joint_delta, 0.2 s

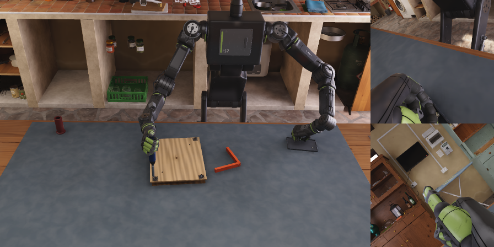R joints 38 26 -6 50 124 -25 -24, 723 -336 252, 65 75 -10, 75 -62 23, 0, tips 65 95 80, 23 40 65, 5 41 70, -11 39 72, -29 44 70. L joints 33 51 -52 69 97 -92 -107, 340 341 5, -21 6 -98, 44 90 -4, 0, tips 17 -39 106, 19 -52 108, 6 -43 70, -10 -40 63, -21 -40 57. Torso joints 474. Base. Camera 1916 -252 1201, -82 0 -57, 0 100 1

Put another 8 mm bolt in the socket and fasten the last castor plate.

R500503495503497503506500t500500499i500501496m500502496r500501495l500500498 L501503502506502497505500t500499500i501502499m500500500r500500500l501500500 B500500500
